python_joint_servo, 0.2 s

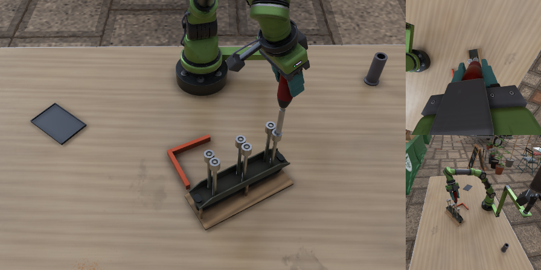R joints -13 26 6 54 -114 -132 130, 403 191 363, -17 29 -94, 87 50 0, 38. Camera 1025 34 956, -63 -2 -78, -1 100 -2
arm.servo_j([-0.219, 0.450, 0.108, 0.935, -1.994, -2.301, 2.277])
arm.gripper.move(0.038)

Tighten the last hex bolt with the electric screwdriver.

arm.servo_j([-0.220, 0.443, 0.101, 0.958, -2.008, -2.277, 2.252])
arm.gripper.move(0.029)
